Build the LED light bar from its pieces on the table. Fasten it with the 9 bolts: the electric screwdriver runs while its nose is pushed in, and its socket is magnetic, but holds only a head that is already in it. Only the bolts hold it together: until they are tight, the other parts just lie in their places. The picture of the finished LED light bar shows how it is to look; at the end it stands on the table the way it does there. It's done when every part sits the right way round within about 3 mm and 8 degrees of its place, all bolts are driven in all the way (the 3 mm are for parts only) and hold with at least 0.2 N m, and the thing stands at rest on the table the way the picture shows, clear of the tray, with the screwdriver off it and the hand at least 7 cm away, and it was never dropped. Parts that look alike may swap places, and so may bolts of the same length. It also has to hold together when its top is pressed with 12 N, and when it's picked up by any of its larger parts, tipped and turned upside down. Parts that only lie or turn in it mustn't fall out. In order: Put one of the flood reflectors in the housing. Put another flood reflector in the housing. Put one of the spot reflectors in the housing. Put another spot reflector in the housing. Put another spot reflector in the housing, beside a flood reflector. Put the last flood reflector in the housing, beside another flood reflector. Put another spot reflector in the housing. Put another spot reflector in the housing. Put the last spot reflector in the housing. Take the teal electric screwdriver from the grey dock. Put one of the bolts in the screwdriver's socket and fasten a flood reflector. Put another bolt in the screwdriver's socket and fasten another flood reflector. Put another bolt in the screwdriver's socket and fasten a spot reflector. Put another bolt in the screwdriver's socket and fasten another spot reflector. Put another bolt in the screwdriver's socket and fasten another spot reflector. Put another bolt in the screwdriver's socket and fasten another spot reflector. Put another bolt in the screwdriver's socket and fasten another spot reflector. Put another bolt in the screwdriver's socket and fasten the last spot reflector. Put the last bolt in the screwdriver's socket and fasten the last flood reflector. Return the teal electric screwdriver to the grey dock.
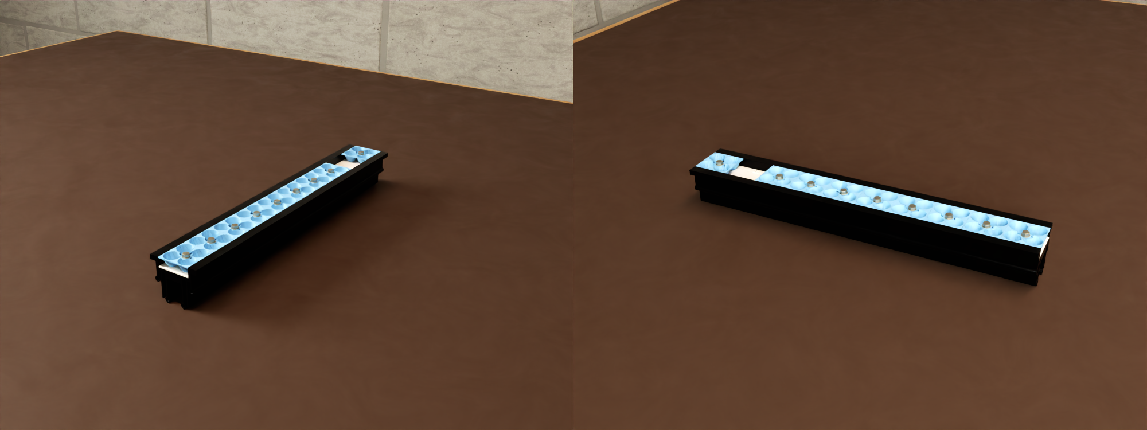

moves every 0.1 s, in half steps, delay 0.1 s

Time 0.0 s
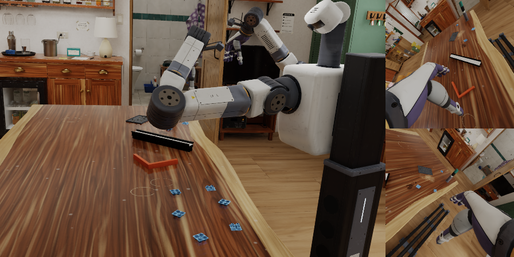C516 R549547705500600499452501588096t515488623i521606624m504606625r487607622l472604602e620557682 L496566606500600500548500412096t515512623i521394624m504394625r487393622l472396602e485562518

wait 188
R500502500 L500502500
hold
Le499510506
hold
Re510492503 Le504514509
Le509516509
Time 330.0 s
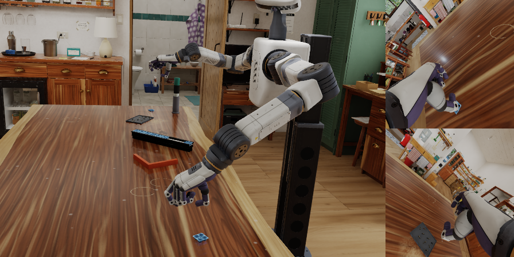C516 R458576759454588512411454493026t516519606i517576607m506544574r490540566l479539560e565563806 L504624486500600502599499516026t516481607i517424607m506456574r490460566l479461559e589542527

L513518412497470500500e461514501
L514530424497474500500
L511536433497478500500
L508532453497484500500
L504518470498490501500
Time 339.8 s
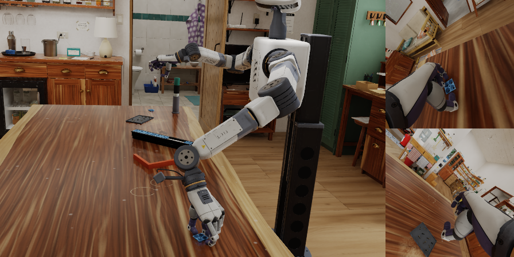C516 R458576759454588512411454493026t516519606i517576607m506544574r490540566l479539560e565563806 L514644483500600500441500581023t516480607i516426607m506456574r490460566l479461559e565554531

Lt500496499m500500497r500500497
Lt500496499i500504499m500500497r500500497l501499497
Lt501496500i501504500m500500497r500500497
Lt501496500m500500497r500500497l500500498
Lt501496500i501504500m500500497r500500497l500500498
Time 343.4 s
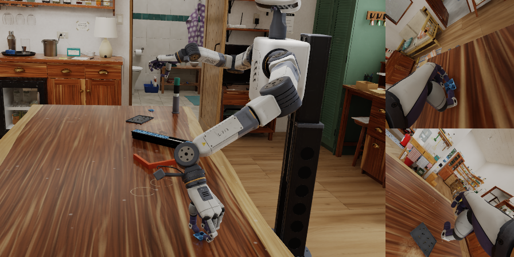C516 R457576759454588512411454493026t516519606i517576607m506544574r490540566l479539560e565563806 L513640485500600500442500581013t517473606i518434607m506456566r490458559l478459553e568552530

L494428551500510500500t500496499m500499499r500500499
L490426566500512500500i500504499l500499499
L488438573500512500500
L486460581502514499500i500504498
L485478592502516499500
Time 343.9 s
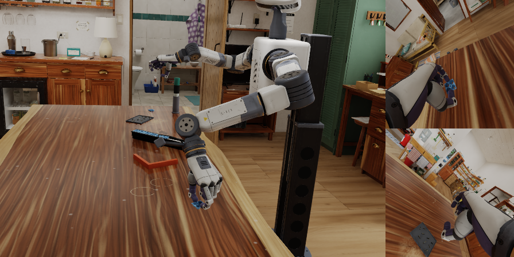C516 R458576759454588512411454493026t516519606i517576607m506544574r490540566l479539560e565563806 L511624499500600499449501586013t517473607i517434608m506455565r490458558l478459552e575547528

L483492600502518499500
L482498606500518500500
L483500608500518500500
L483500610502520499500
L483500608502520499500e463506507
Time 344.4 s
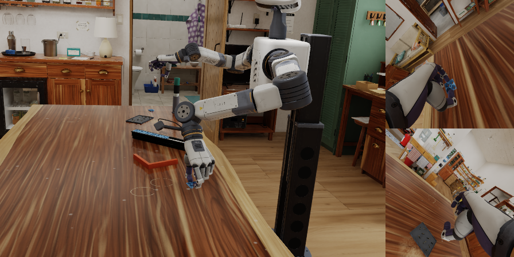C516 R458576759454588512411454493026t516519606i517576607m506544574r490540566l479539560e565563806 L507622526500600499464501593013t517473607i517434607m506455565r490458558l478459552e574547528

L482502606502518499500
L481500604500518500500
L484498605500518500500
L485498604502518499500
L485500604502518499500
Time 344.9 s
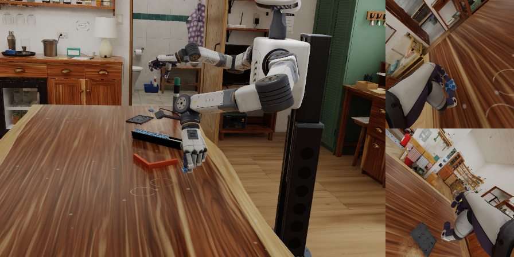C516 R458576759454588512411454493026t516519606i517576607m506544574r490540566l479539560e565563806 L502622553500600499480501598013t517473607i517434607m506455565r490458558l478459552e562550531

L483502608502520499500e430518530
L482504609500520500500
L479504608500518500500
L478504607501518502500
L480502603503518500500e428518554
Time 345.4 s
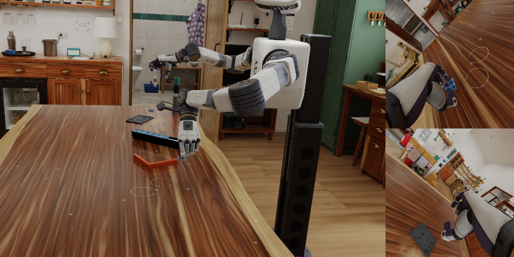C516 R458576759454588512411454493026t516519606i517576607m506544574r490540566l479539560e565563806 L498623581500600499497501600013t517473607i517434607m506455565r490458558l478459552e544556540

L486502601502518499500e429510558
L485498606500520500500e419490570
L483496610500520500500e415470580
L480496613500518500500t500497499e413456591
L481500612502518499500e419450600
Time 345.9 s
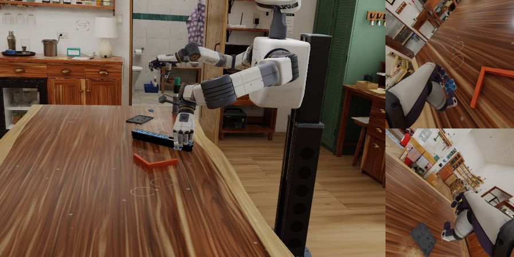C516 R458575759454588513411454493026t516519606i517576607m506544574r490540566l479539560e565563806 L493622609500600500514500599013t517473607i517434607m506455565r490458558l478459552e524556557

L482500609502518499500e431452603
L483500603500518500500
L483502603500518500500e459496593
L485508604502520499500
L482502606501520502500e477520588
